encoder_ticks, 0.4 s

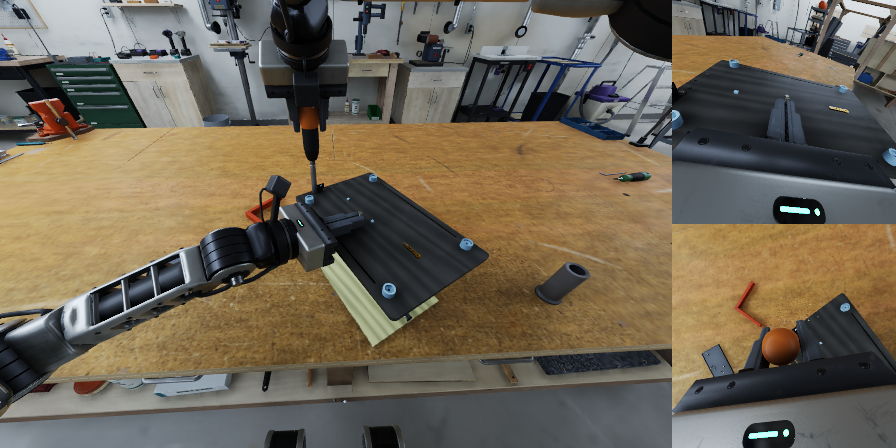R joints 123 6 -102 76 -83 77 -115, 536 29 318, 50 3 -87, 7 -100 0, 34. L joints 42 38 -60 125 -147 27 23, 423 -47 187, 48 -87 -15, -88 -48 0, 2. Torso joints 329. Base. Head -2 42. Camera 123 -3 449, 74 -3 -67, -3 -100 0
3448,2118,886,2909,1100,2929,741,34,2525,2485,1362,3467,377,2350,2315,2,329,0,0,2048,2026,2526

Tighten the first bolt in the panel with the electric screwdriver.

3445,2119,883,2917,1096,2925,746,25,2527,2486,1360,3467,380,2354,2315,0,329,0,0,2048,2025,2527
